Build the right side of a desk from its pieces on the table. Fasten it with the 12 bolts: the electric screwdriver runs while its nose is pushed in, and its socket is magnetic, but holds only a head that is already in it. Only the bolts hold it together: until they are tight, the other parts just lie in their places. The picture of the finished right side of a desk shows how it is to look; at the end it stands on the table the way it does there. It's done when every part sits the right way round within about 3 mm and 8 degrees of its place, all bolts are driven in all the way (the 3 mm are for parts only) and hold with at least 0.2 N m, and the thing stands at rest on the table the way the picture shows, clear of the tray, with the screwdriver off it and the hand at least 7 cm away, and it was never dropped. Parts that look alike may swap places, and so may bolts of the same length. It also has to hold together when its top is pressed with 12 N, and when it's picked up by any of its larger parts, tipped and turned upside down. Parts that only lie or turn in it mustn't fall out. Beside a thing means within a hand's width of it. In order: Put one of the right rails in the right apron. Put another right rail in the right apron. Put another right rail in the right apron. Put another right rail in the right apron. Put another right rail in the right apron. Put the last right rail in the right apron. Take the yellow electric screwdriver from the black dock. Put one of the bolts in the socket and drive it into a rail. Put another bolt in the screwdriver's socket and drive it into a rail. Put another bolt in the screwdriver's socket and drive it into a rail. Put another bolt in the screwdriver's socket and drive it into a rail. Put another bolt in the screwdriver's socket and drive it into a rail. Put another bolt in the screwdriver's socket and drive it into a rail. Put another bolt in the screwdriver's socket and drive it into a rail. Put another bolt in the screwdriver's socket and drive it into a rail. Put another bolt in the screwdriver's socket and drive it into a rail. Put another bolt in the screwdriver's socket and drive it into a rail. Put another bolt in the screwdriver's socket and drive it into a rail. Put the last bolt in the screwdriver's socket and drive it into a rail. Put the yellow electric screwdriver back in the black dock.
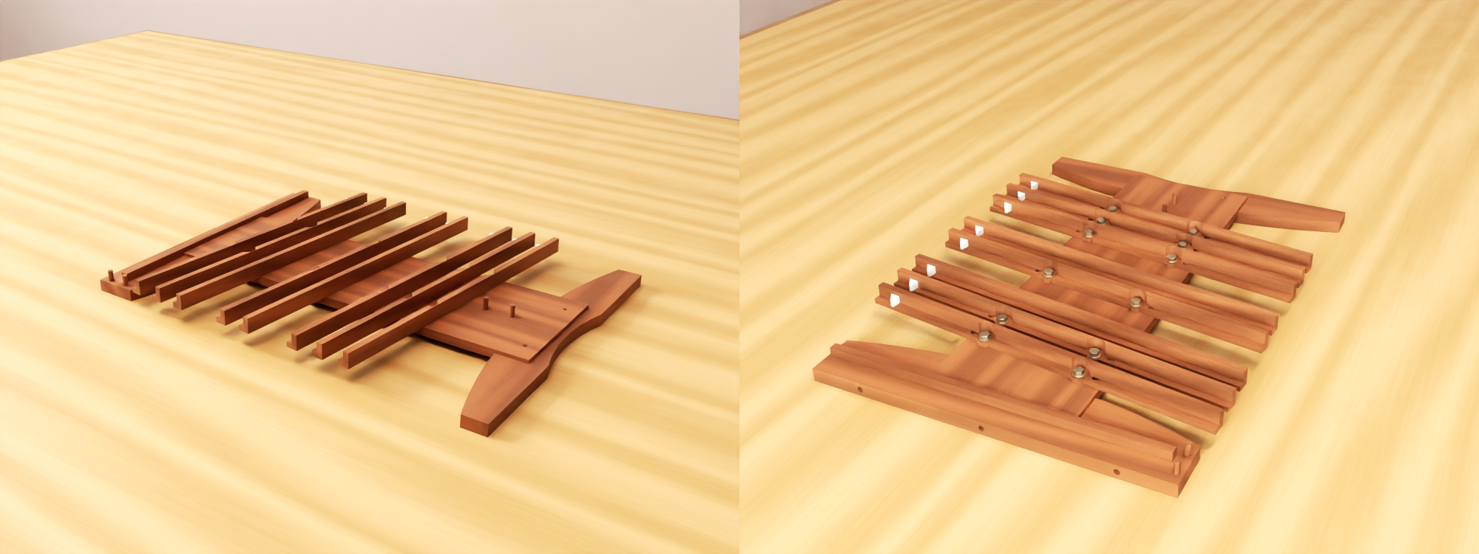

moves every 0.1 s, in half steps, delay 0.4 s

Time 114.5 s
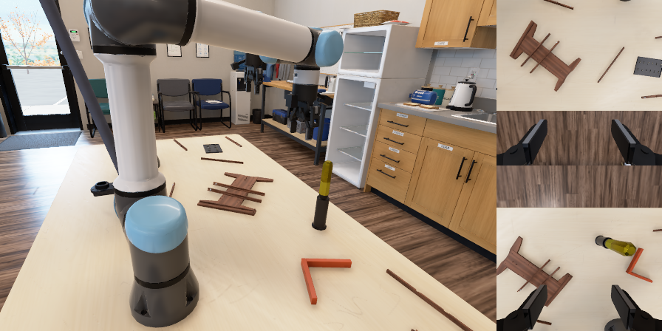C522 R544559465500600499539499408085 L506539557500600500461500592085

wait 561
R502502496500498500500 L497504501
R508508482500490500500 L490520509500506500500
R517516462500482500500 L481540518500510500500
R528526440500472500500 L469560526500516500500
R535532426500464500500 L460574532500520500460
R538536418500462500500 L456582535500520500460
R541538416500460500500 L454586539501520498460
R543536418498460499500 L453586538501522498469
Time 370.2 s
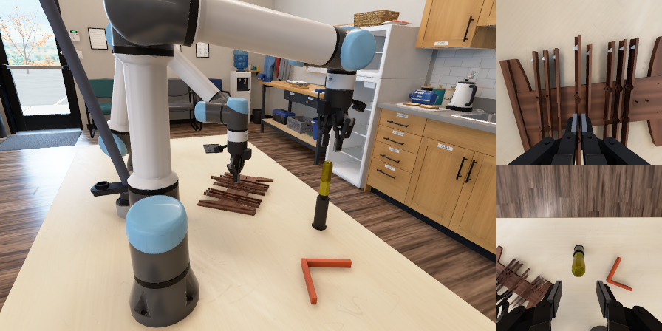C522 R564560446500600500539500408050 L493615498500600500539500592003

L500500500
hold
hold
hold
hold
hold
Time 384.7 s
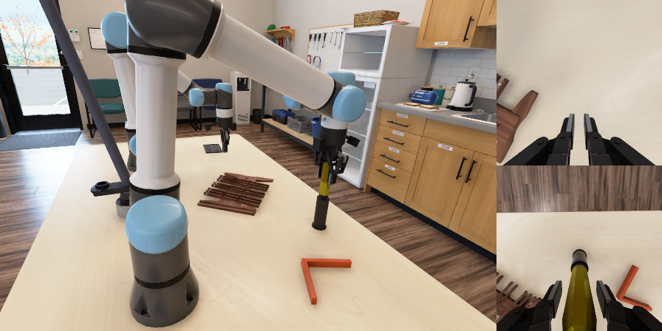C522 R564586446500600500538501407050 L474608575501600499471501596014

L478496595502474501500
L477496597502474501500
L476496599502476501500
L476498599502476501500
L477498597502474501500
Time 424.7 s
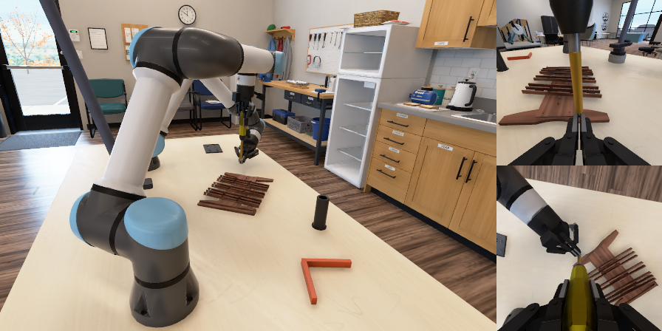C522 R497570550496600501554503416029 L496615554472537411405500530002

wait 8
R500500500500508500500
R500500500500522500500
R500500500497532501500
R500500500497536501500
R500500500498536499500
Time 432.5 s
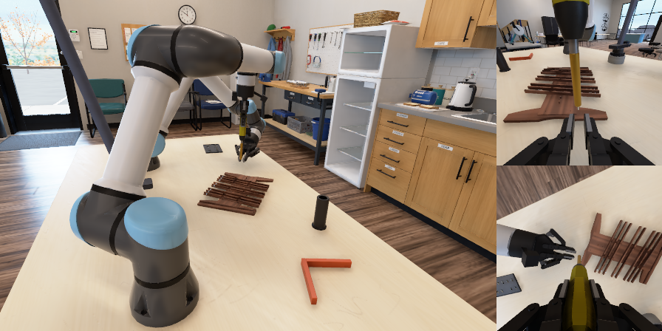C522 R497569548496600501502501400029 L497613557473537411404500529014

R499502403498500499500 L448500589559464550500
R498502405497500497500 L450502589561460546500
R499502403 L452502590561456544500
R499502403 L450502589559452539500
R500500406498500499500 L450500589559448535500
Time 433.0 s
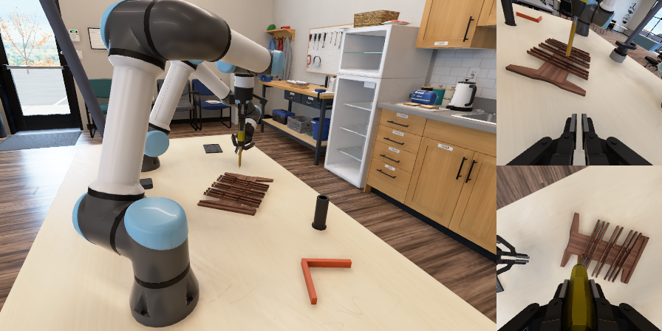C522 R496569525497600502502502400029 L490611577473555421407463505008

R500500406 L448498589560444533500
R499502408 L448500589558440528500
R499500417499500497500 L448500589558438521500
R501500428 L449500587556438516500
R498510449496500498500 L453500582552440510500
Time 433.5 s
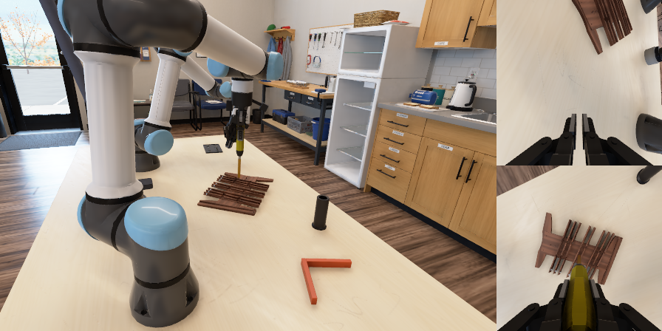C522 R496571498499600501502501400029 L476612601475581447439445444008

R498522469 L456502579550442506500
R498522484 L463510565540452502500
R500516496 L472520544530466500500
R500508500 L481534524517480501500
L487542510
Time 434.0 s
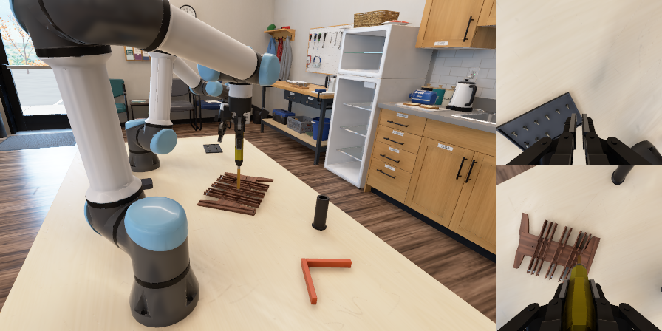C522 R495572478500600501502501400029 L463612625481596479494477403008

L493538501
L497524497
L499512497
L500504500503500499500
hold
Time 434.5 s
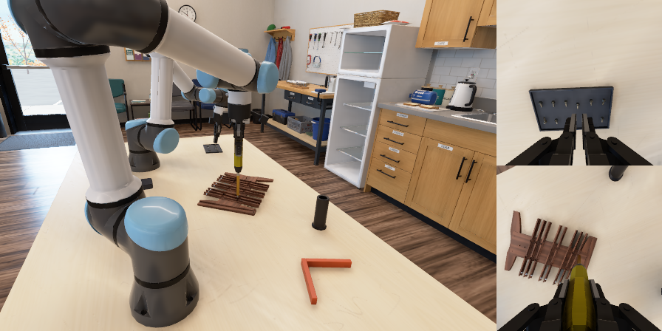C522 R495576476500600500502500400029 L455618636483598495523499403008

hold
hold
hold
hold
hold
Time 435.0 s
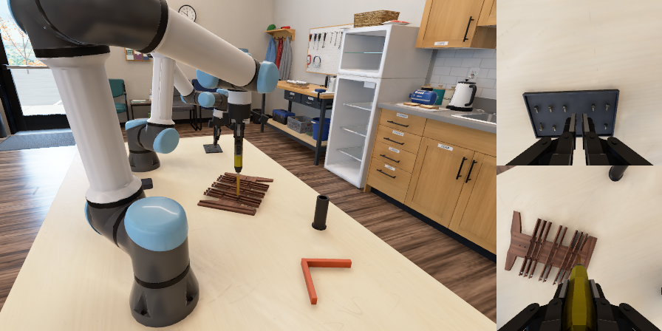C522 R495576476500600500502500400029 L455622636483599496523500403008

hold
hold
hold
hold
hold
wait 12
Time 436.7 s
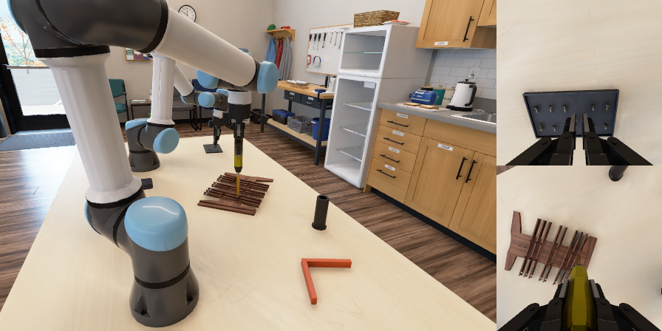C522 R495576476500600500502500400029 L455622636483599496522500403008

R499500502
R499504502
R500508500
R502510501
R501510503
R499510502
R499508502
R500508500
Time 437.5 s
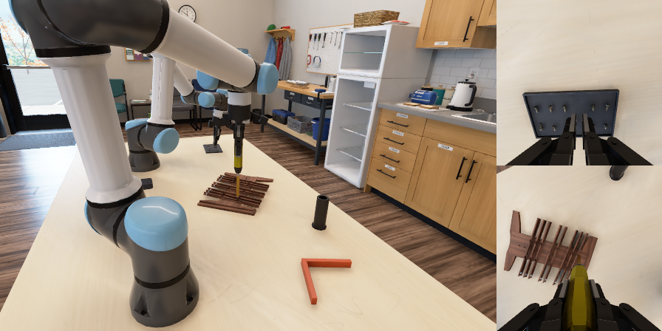C522 R495578476500600500502500400029 L455622636483599496522500403008

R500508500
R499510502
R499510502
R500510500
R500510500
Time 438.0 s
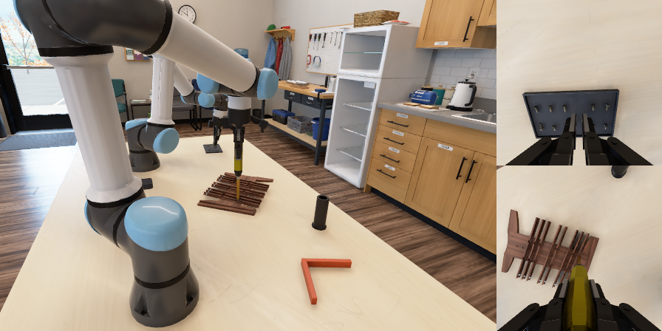C522 R495581476500600500502500400029 L455622636483599496522500403008

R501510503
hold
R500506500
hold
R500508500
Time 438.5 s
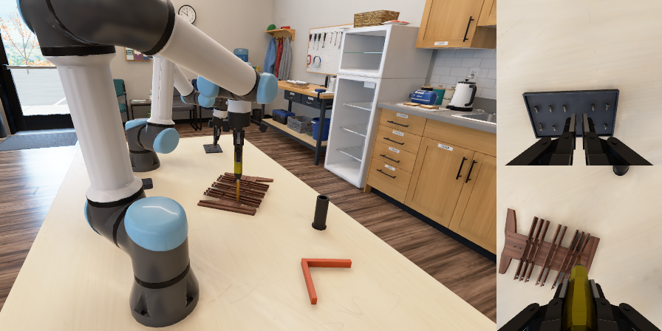C522 R495583476500600499502499400029 L455622636483599496522500403008

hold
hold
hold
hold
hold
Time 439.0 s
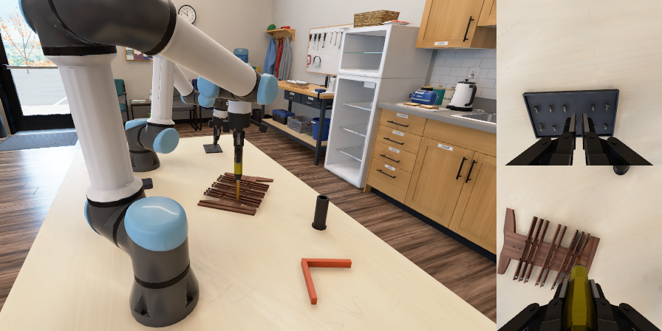C522 R495584477500600499502499400029 L455622636483599496522500403008

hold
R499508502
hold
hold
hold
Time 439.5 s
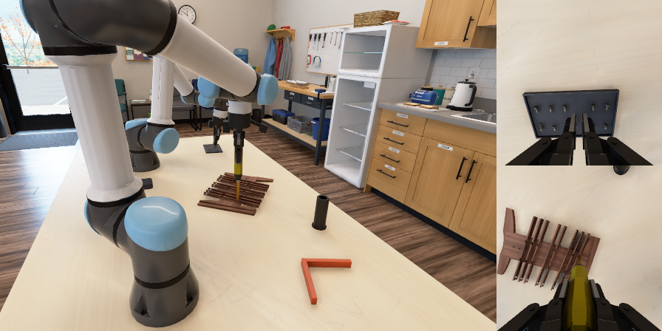C522 R495584477500600499502499400029 L455622636483599496522500403008

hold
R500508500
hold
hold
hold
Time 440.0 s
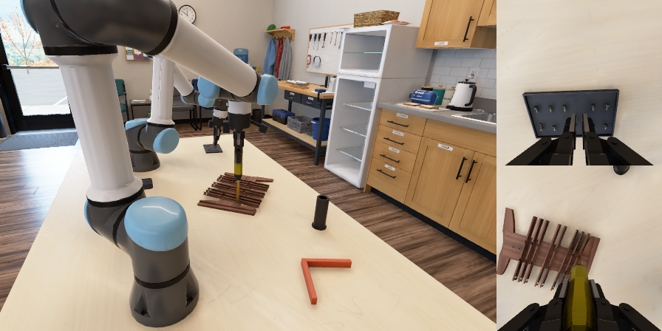C522 R495584477500600499502499400029 L455622636483599496522500403008

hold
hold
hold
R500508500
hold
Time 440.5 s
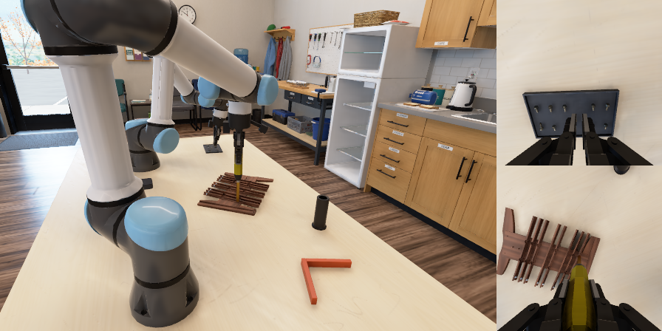C522 R495585477500600499502499400029 L455622636483599496522500403008

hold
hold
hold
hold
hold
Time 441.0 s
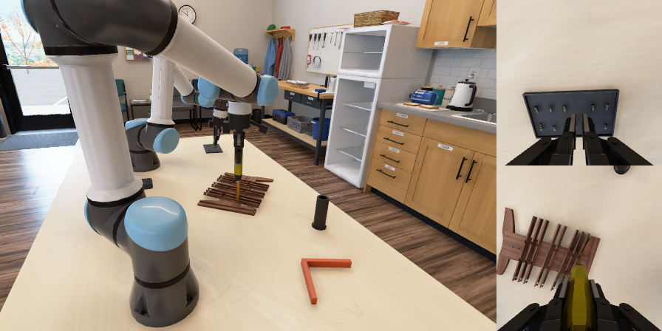C522 R495585477500600499502499400029 L455622636483599496522500403008

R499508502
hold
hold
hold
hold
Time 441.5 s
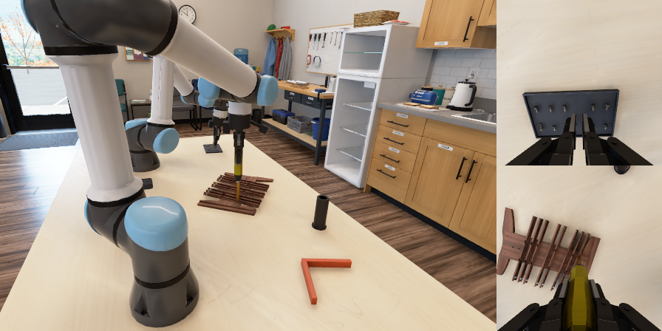C522 R495585477500600499502499400029 L455622636483599496522500403008

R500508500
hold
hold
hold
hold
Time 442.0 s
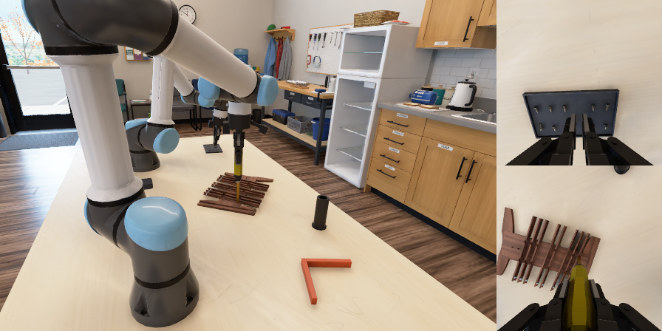C522 R495585477500600499502499400029 L455622636483599496522500403008

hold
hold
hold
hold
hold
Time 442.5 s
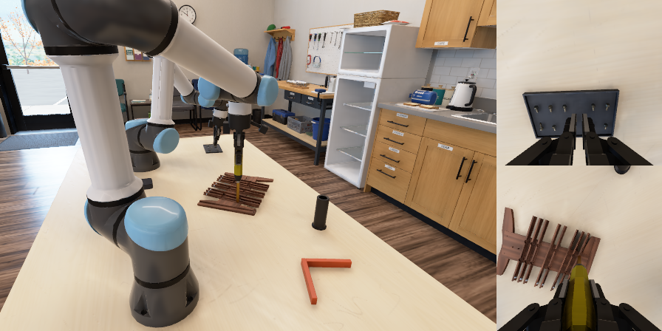C522 R495585477500600499502499400029 L455622636483599496522500403008

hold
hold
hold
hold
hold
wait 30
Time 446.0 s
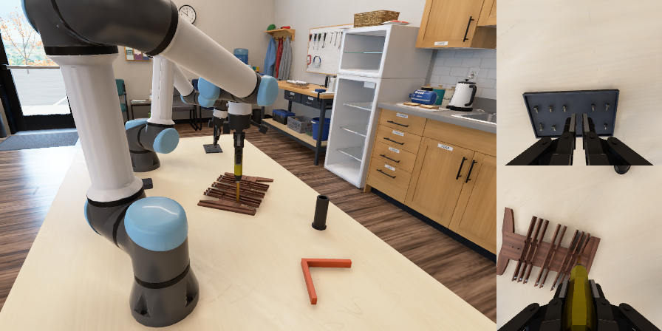C522 R495585477500600499502499400029 L455622636483599496522500403008

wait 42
L501488507500502500500
L500474515500504500500
L498470525500506500500
L496476529500508500500
L493500521
L492524509500502500500
L491532500
L496524498
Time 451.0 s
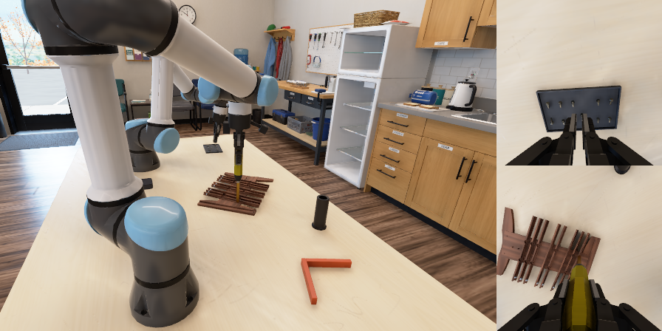C522 R495585477500600499502499400029 L455617639483599497519500402008

L498512499
hold
L500500500
hold
hold
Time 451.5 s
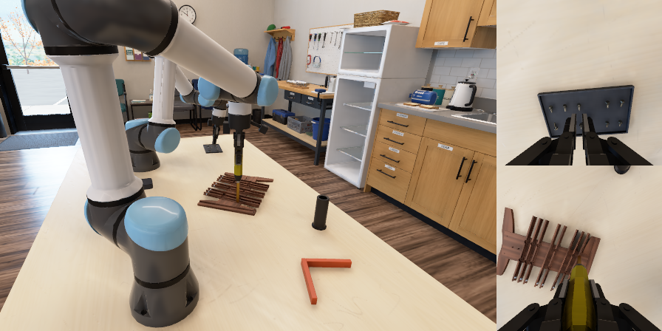C522 R495585477500600499502499400029 L453622641483599497517500401008

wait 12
L500504500500498500500
L498512499500492500500
L496518498500490500500
L498514499500494500500
L498510499
L500506500
L500506500
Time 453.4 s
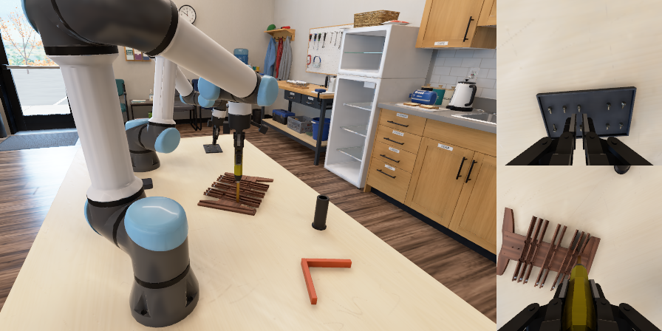C522 R495585477500600499502499400029 L453623641484599497520500402008

L500506500
hold
hold
hold
hold
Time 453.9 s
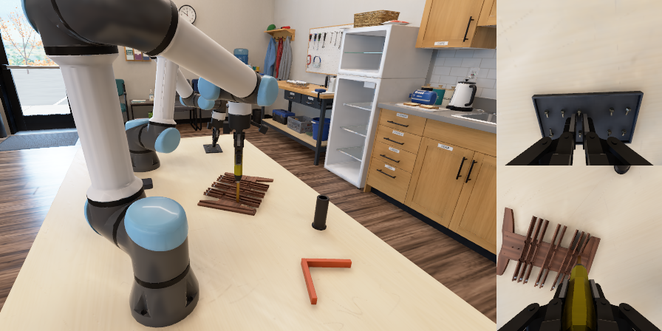C522 R495585477500600499502499400029 L453626641484599496522500403008

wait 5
L498502499499500502495
hold
L498504499500500500494
hold
hold
hold
hold
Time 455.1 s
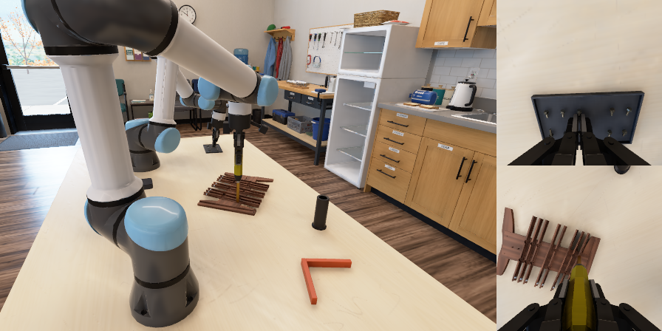C522 R495585477500600499502499400029 L452626641483598496522500403002

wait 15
L500500500
L502486501
L506464501
L507440499
L506432492497502501500
L514448458489514500500
L525472424480530500500
L529492404476536500500
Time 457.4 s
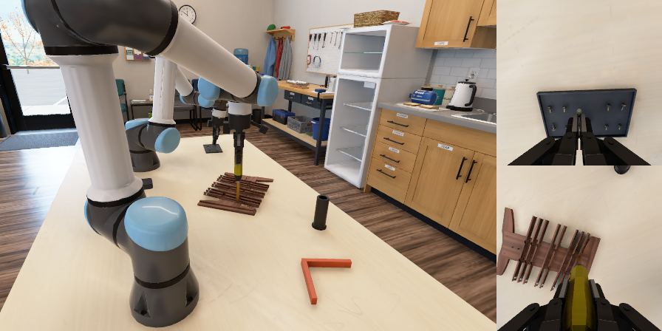C522 R495585477500600499502499400029 L453621641484599496522500403002

L530502402474536500500
L530504402473536497500
R500510500 L531504400474536495500
L532504398473536492500
L532504398473536492500
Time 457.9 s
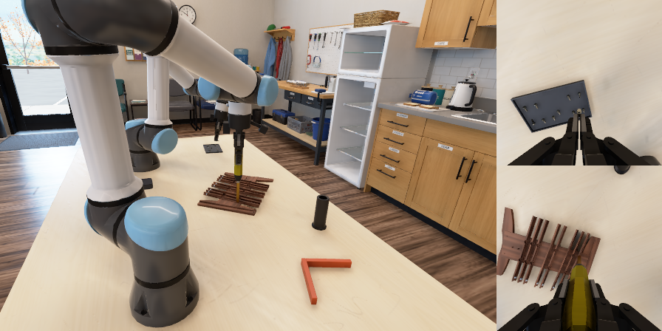C522 R495585477500600499502499400029 L459611624482597487501487401002

L532502396471536492500
L533502394472536490500
L532502396473534488500
L532504398473532488500
L532504398472532485500
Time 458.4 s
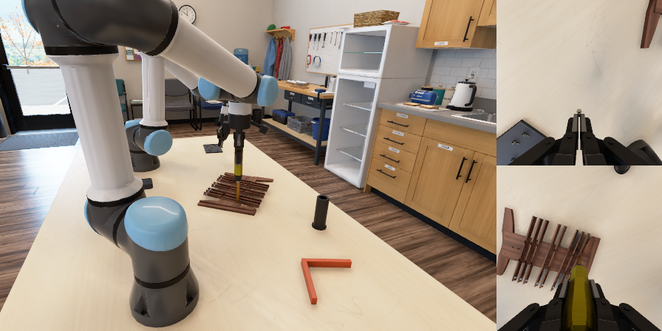C522 R495585477500600499502499400029 L467612597479594472467466412002

L530504397472532485500
L529502399472530483500
L528502401470530483500
L531502400471530481500
L532502398471530481500
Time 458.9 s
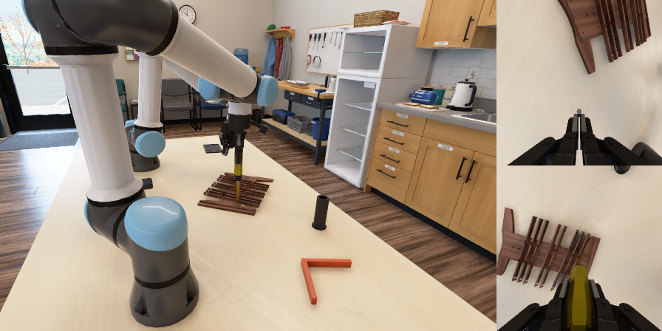C522 R495585477500600499502499400029 L476613569477587457437453438002

L530500397472528479500
L530502397470528478500
L534502399471526476500
L535504402471526476500
L533504401469524476500
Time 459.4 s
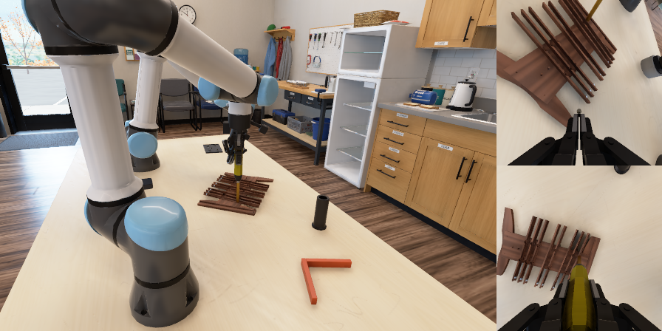C522 R495585477500600499502499400029 L484613542475579443416453472002

L532504398470524474500
L532504398471522472500
L535502400471522472500
L531502409472520475500
L528504421476516476500
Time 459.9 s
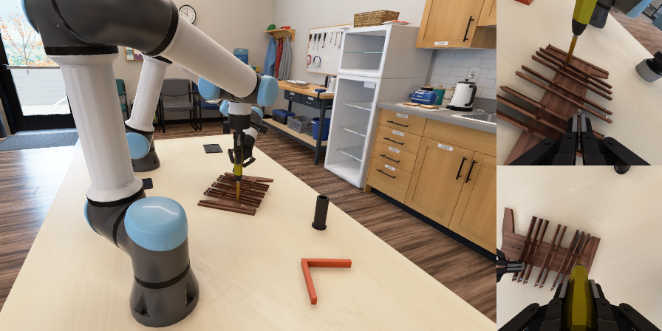C522 R495585477500600499502499400029 L492613514475568431405470505002

L520516443482510481500
R498508499 L512528464490506489500
L505528483493500495500
R499508502 L501524492
R499510502 L501518498
